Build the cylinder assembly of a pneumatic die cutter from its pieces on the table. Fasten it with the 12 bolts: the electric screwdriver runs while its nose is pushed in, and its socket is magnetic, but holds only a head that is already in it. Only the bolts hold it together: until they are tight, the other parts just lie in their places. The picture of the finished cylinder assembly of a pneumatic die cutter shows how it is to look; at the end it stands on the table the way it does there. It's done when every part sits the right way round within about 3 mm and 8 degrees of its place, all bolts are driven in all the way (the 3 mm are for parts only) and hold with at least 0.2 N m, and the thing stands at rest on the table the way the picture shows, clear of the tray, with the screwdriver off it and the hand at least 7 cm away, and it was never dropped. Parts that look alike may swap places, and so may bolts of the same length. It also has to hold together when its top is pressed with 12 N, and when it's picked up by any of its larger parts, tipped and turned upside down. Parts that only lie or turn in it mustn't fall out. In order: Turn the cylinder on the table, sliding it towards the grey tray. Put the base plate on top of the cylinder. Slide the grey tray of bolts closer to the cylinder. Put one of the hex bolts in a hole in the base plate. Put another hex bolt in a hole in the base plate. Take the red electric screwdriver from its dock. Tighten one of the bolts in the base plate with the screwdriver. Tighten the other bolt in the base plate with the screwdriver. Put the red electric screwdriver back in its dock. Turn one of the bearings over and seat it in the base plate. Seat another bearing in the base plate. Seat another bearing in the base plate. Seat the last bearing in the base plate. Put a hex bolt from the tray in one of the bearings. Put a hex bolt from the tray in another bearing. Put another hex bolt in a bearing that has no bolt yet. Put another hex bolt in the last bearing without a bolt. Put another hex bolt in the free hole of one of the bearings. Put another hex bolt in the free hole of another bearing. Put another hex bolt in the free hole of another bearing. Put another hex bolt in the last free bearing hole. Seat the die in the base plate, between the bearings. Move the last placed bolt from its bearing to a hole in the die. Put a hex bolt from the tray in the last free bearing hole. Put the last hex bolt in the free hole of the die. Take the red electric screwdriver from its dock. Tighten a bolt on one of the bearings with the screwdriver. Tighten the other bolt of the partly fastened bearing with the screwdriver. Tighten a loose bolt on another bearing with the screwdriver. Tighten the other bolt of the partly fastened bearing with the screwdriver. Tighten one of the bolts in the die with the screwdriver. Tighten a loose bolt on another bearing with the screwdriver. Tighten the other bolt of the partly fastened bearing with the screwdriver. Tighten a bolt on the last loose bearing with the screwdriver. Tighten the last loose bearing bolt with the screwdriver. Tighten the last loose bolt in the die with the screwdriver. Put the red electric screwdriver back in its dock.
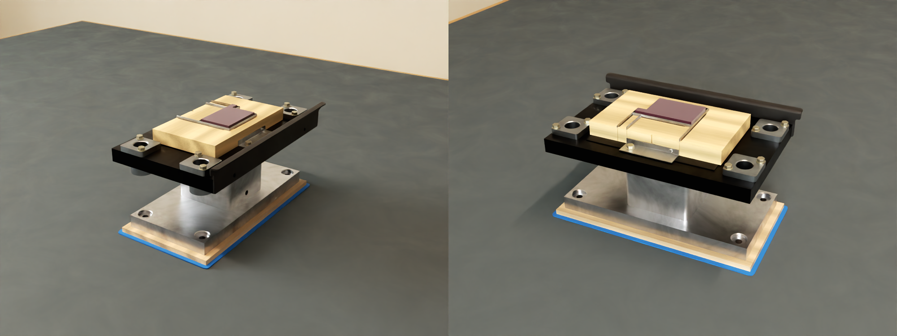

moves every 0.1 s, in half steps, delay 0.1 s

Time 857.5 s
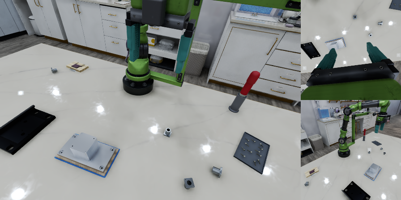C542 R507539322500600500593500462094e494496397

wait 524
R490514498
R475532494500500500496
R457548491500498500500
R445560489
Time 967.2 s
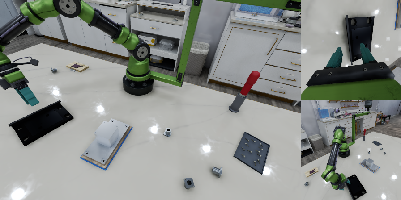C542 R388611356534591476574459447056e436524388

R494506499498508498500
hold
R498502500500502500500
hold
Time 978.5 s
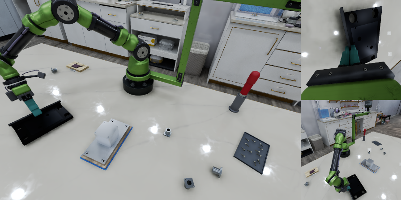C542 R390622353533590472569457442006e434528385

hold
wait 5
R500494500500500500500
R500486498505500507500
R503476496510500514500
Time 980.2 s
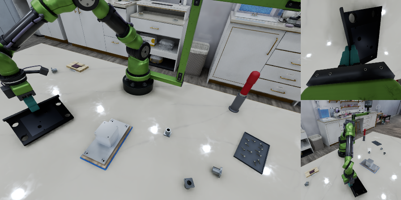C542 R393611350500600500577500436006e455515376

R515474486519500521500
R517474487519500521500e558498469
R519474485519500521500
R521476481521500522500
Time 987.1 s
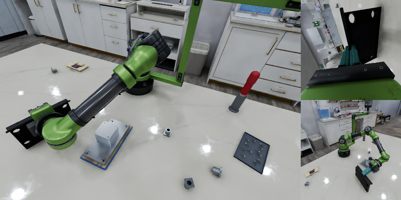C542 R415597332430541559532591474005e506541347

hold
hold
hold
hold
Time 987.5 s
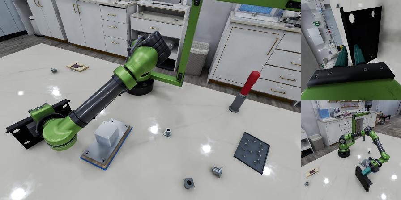C542 R414597332430540559531592475023e506542346

hold
R500500500
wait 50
R512492490
R528484476
R533480473491500490500
R526480480483500481532
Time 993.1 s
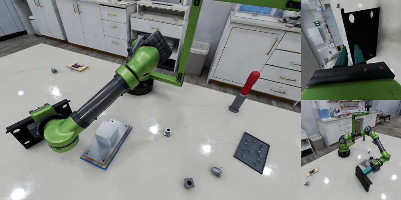C542 R417596330430540559531592475023e507541347

R510484491478500474500
R496492501476500472500
R488496508476500472500
R488496510476500472500
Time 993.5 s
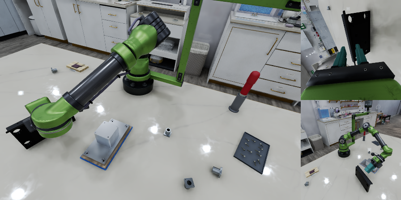C542 R420593327437557553544582463030e503530352

R488494508474500471500
R490496509474500471500
R491496507476500472500
R491496507477498470500
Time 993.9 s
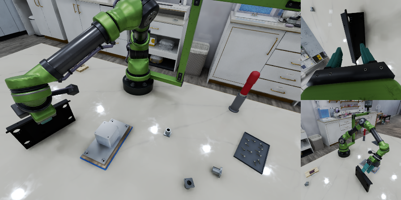C542 R418592329454580539561560448055e495519360

R491494507475498469500
R493494507474500471500
R495492505476500472500
R495492503476500472500
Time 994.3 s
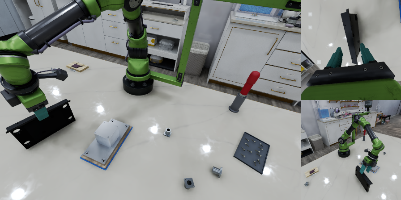C542 R416591331473594522572535440055e485511368

R495490503478500474500
R495492505480500476500
R495494505485500483500
R497496504492500488500
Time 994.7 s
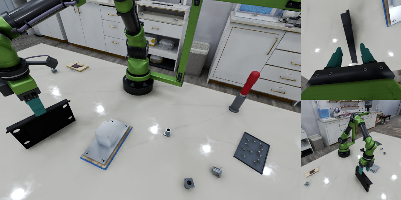C542 R415589331493600506577509437055e477508374

R500498502495500493500
R500498502
hold
R500500502500500498500
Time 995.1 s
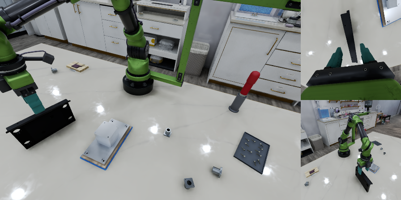C542 R414588332499600501577502436055e475507375

hold
hold
hold
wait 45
R500504500500500500486
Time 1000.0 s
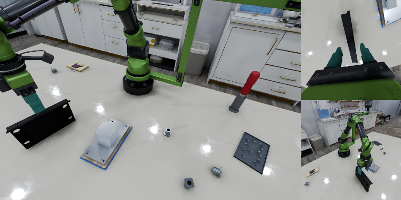C542 R414588332500600501577501436055e475507375

R500524500498500500500
R500542500
R500548498498500500500
R502546498
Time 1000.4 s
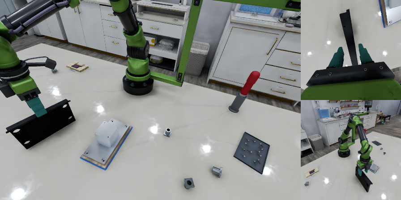C542 R414594332500600500577500436041e474508374

R502536498
R500522498
R498514500
R498510498
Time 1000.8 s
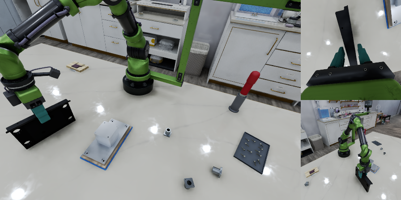C542 R415601332500600500577500436041e473510372

R500506498
R500502500
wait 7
R500500500500500500460
R500500500500500500460
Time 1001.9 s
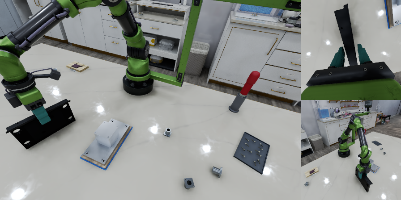C542 R414602332500600500577500436041e473511371

R500500500500500500460
hold
hold
R500500500500500500490
R500500500500500500490
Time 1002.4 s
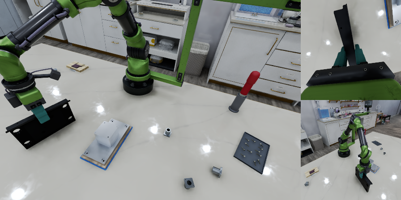C542 R414602332500600500577500437027e473511371

R500500500500500500490
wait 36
R500494500
R500470500
R502444498498500498500
R513420498491498490500
R525418498487496480500
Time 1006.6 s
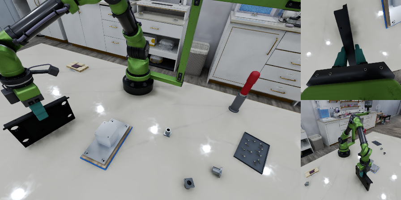C542 R415597332501600500577499437027e473509373

R535430496484496473500
R541446495481494468500
R541458497479494468500
R541466497481494468500
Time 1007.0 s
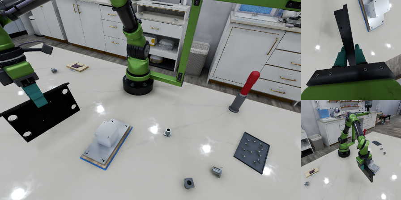C542 R422582331520597489577477441027e472505381

R543474497481494466500
R541480497481496466500
R539486499481496466500
R539490499479494468500e484506499
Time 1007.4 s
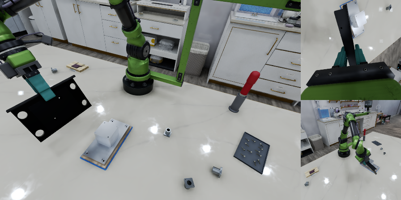C542 R431577331543587477571451449027e469504384

R537494498479494468500
R535498496481494466500
R535502496481494466500
R535504496481494466500
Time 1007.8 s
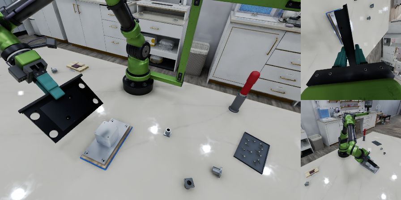C542 R439576330564570467558429461027e465505384

R537508498481494466500
R539514499481494466500
R537520498480496464500
R535526500480494464500
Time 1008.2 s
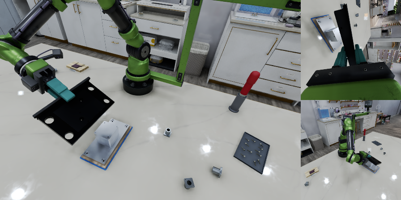C542 R447579329579547462540412474027e459509383

R535534500481494466500
R537542498481494466500
R535550500481494466500
R530554503483494469500
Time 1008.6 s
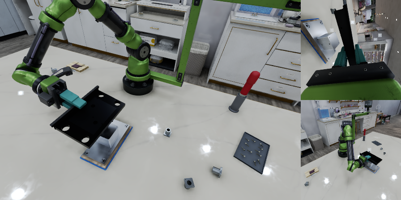C542 R455587329590521461518402489027e448518379

R520550503488496478500
R512542502492498486500
R506532501
R502522500499500496500
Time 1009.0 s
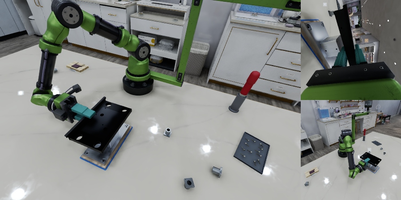C542 R460598329593502463502400499027e439530376

R502512500
R502506500499500496500e497512491
R502500500
R502498500499500496500
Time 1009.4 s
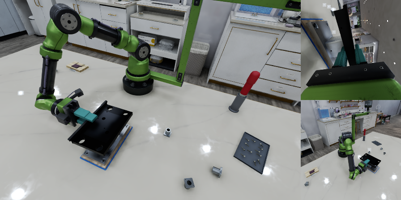C542 R460602330593502463502400499027e437534374

hold
hold
R500496500499500496500
hold
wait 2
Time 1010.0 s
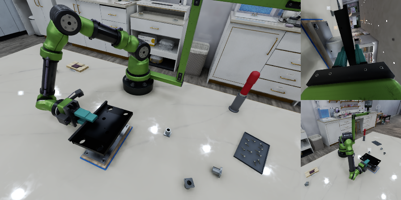C542 R460602330593501463500400499027e437534374

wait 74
R500498498498500498500
R500504498501500504500
R500508500503500509500
R500506500
hold
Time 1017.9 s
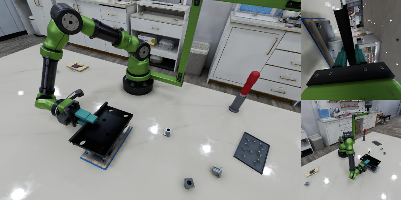C542 R460604329592506463506400498027e439533373

R500502500
hold
hold
hold
